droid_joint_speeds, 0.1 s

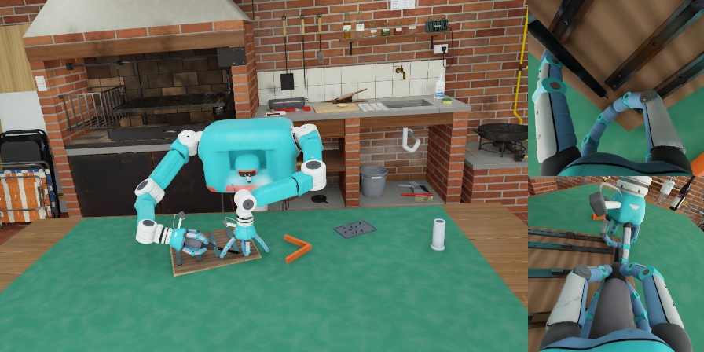R joints 56 34 -45 55 130 -75 30, 544 -102 828, -17 92 -35, 88 -2 -48, 22, tips 0 -17 123, 16 0 123, 0 19 122, -20 0 123. L joints 78 24 -73 72 -101 79 -94, 520 41 774, 3 -9 -100, -92 -39 0, 0, tips 0 5 110, 87 0 116, 0 -4 110, -87 0 116. Torso joints 362. Base. Camera 1813 335 1543, -93 -14 -33, -13 99 -7

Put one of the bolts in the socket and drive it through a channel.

[0.01, 0.08, 0.03, 0.05, 0.02, -0.05, 0.04, 0.94, 0.000, 0.000, 0.000, 0.000, 0.000, 0.000, 0.000, 0.000, 0.000, 0.000, 0.000, 0.000, 0.04, 0.04, 0.02, 0.06, 0.03, 0.05, 0.03, 1.00, 0.000, 0.000, 0.000, 0.017, 0.000, -0.011, 0.000, 0.000, 0.000, -0.017, 0.000, -0.017, 0.000, 0.000, 0.000, 0.00]
